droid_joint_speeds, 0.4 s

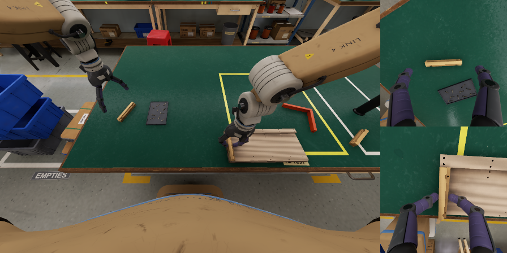R joints 115 14 -126 121 -53 5 -80, 317 -164 34, -2 0 -100, 2 -100 0, 19, tips 0 -18 145, 0 17 146. L joints 113 20 -135 59 -66 35 -73, 515 334 97, 0 0 -100, 93 -37 0, 126, tips 0 74 146, 0 -74 147. Torso joints 410. Base. Head 0 57. Camera 101 1 505, 54 0 -84, 0 -100 0

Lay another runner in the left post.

[0.04, 0.01, 0.03, 0.02, -0.02, 0.05, 0.01, 0.73, 0.000, -0.021, 0.000, 0.000, 0.022, 0.000, 0.00, 0.00, 0.00, 0.00, 0.00, 0.00, 0.00, 0.00, 0.000, 0.000, 0.000, 0.000, 0.000, 0.000, 0.000, 0.000, 0.000, 0.000, 0.00, 0.00]
